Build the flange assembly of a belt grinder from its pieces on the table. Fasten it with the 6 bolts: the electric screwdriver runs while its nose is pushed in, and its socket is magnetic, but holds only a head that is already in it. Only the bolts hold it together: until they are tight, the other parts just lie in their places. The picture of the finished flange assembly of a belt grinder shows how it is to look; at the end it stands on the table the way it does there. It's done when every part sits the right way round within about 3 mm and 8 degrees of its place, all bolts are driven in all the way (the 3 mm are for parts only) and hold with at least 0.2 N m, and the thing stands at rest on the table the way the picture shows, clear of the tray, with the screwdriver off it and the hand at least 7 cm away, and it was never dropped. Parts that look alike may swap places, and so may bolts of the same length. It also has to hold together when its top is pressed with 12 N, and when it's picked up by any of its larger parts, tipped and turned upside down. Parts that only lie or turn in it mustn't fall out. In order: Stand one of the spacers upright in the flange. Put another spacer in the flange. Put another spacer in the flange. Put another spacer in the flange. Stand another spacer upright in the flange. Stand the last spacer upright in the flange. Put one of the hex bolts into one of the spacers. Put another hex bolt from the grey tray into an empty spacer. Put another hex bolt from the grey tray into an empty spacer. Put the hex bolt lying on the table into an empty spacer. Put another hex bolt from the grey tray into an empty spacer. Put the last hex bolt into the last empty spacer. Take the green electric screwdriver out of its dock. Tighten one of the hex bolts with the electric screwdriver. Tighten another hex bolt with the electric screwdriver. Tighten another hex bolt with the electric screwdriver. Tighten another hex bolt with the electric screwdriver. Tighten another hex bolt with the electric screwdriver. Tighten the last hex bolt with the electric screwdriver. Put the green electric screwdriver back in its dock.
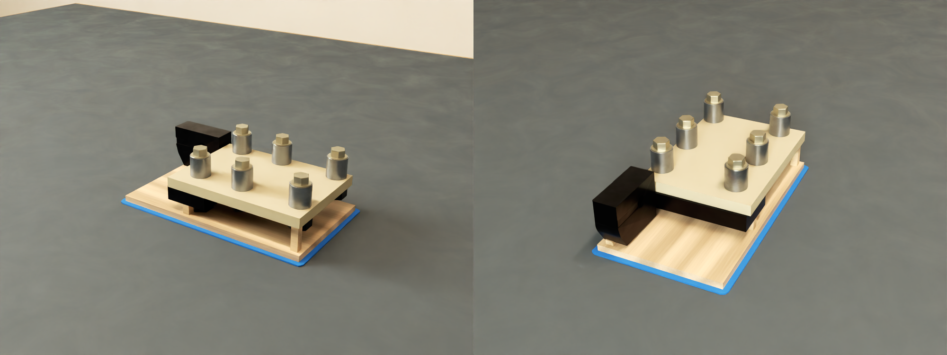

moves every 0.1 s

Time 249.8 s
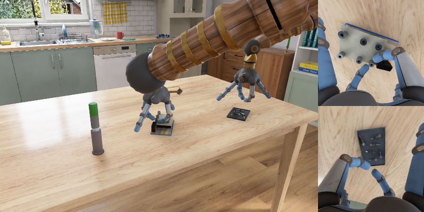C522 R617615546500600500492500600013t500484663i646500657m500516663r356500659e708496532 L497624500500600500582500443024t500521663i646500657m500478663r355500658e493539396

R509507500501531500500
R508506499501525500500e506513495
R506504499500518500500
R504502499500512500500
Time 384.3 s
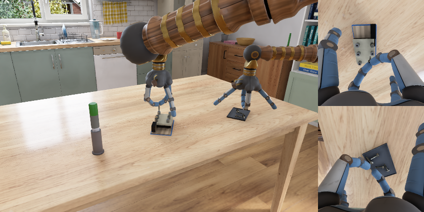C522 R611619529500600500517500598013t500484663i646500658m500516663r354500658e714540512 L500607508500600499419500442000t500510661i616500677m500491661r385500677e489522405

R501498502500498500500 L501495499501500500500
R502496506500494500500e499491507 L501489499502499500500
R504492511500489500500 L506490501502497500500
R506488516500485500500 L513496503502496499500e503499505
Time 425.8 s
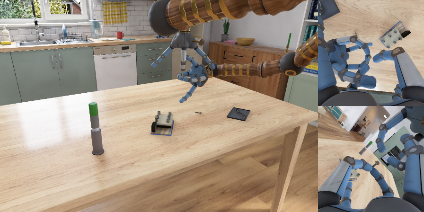C522 R530582534429500429429500571000t500491662i615500677m500509662r385500677e655557515 L529569533499600500492500400022t500521663i646500657m500479663r354500658e507506431

L500501499
L501505500
L503509501500500499500
L503511501e507502505
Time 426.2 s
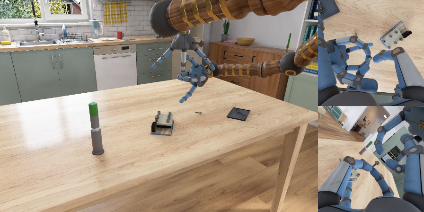C522 R530582534429500429429500571000t500491663i615500677m500509662r385500677e655557515 L530571534500600500492500400022t500521663i646500657m500479663r354500658e508507431

L502512500500500500500
L501511499
L501508498
L500503498
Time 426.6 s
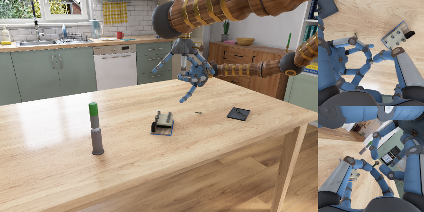C522 R530582534429500429429500571000t500491663i615500677m500509662r385500677e655557515 L530576535500600500492500400022t500521663i646500657m500479663r354500658e509508432

hold
Lt500499500m500501500
Lt500495500m500505500
hold
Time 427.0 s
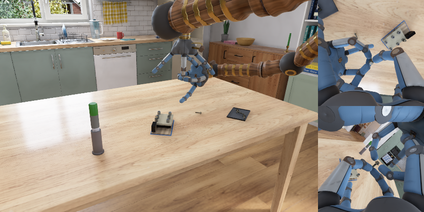C522 R530582534429500429429500571000t500491663i615500677m500509662r385500677e655557515 L530577535500600500492500400017t500518663i646500657m500482663r354500658e509508432

Lt500495500m500505500
Lt500495500m500505500
Lt500495500m500505500
Rm500494496 Lt500500499m500505500
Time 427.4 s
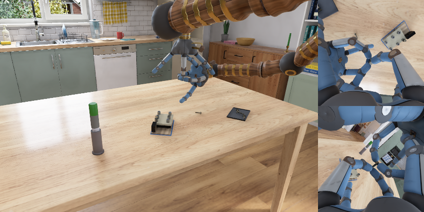C522 R530582534429500429429500571000t500491663i615500677m499509663r385500677e655557515 L530577535500600500492500400008t500513664i646500657m500486664r354500658e509508432

Lt500498498i500500501m500503498
Lt500497497i497500503m500505495r503500503
Rt500504496 Lt500496497i494500505r506500505
Rm501494495 Lt500495498i493500506r508500506
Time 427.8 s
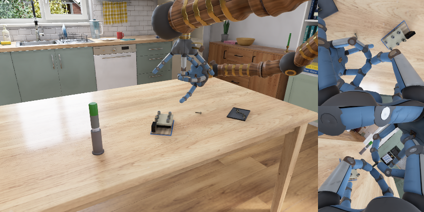C522 R530582534429500429429500571000t500491663i615500677m499509663r385500677e655557515 L530577535500600500492500400005t500512662i642500661m500488662r358500661e509508432

Li492500506r507500505
Lt500497499i492500506m500503498r508500506
Rm501494496 Li492500506m500504498r508500506
Li492500505r508500505
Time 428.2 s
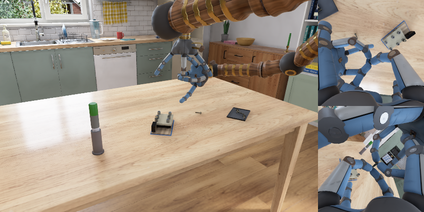C522 R530582534429500429429500571000t500491662i615500677m499509662r385500677e655557515 L530577535500600500492500400004t500511662i633500667m500488662r367500668e509508432

Li493500504
Li495500503r503500502
Lr502500501
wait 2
Rt500504497m502494496
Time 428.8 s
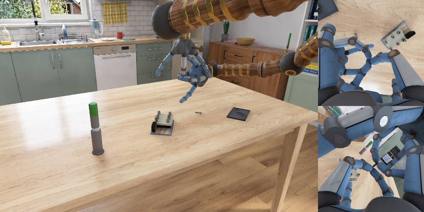C522 R530582534429500429429500571000t500491662i615500677m499509662r385500677e655557515 L530577535500600500492500400004t500511662i627500671m500488662r373500671e509508432

hold
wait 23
Lt500499499m500502498
Lt500500501m500501500
Lt500501500m500499500
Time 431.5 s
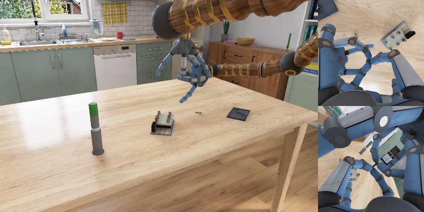C522 R530582534429500429429500571000t500491662i615500677m500509662r385500677e655557515 L530577535500600500492500400004t500512662i627500671m500488662r373500671e509508432

Lt500502500m500498500
Lt500503499m500497500
Lt500504500m500496500
Lt500507500i508500495m500494500r492500495
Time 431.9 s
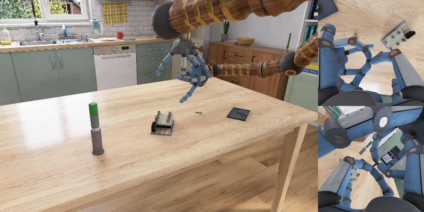C522 R530582534429500429429500571000t500491662i615500677m500509662r385500677e655557515 L530577535500600500492500400010t500514662i627500671m500485662r373500671e509508432

Li513500491m500494501r488500492
Li514500490r485500490
Li511500491r489500492
L500499498i507500494r492500494
